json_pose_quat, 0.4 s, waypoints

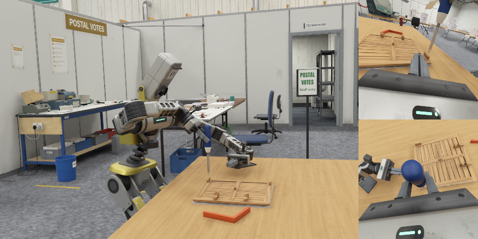R 433 -56 223, 67 22 -71, 32 -95 0, 33. L 487 59 79, -2 -100 -5, -100 2 -2, 2. Base. Camera 1326 -1593 529, -56 82 -12, 83 56 -4
{"right": {"position": [0.433, -0.056, 0.223], "rotation": [0.061, -0.912, -0.147, -0.378], "gripper": 0.033}, "left": {"position": [0.487, 0.059, 0.079], "rotation": [0.487, 0.503, -0.523, 0.485], "gripper": 0.002}, "base": [0.000, 0.000, 0.000]}

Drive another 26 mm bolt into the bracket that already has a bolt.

{"right": {"position": [0.433, -0.056, 0.222], "rotation": [0.060, -0.912, -0.148, -0.377], "gripper": 0.024}, "left": {"position": [0.488, 0.054, 0.079], "rotation": [0.492, 0.506, -0.510, 0.491], "gripper": 0.005}}
